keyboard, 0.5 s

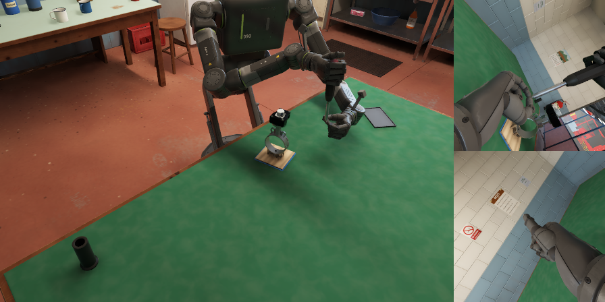R 394 461 964, 95 -11 -29, -30 -4 -95, 0, tips 66 95 80, 22 38 67, 5 35 63, -11 34 63, -29 46 73. L 345 685 979, -95 -23 -21, -21 -1 98, 0, tips 18 -40 106, 19 -53 108, 6 -44 68, -10 -41 60, -22 -40 55. Base. Camera 835, 0 64 77, 100 0 0

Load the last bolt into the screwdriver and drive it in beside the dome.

R> r4
